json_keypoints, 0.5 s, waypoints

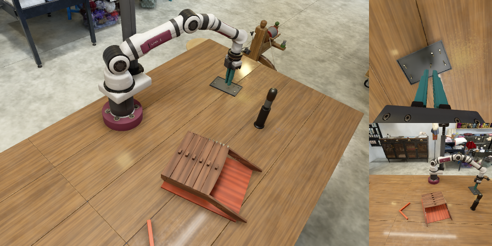R 210 503 47, 0 0 -100, 94 -35 0, 10. Camera 682 -484 829, -41 56 -72, 75 65 8
{"arm": {"points": [209.4, 502.7, 167.2, 195.7, 507.9, 47.2, 224.0, 497.4, 47.3]}}

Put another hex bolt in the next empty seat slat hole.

{"arm": {"points": [217.5, 519.9, 134.9, 203.5, 526.0, 15.0, 231.0, 513.7, 14.9]}}
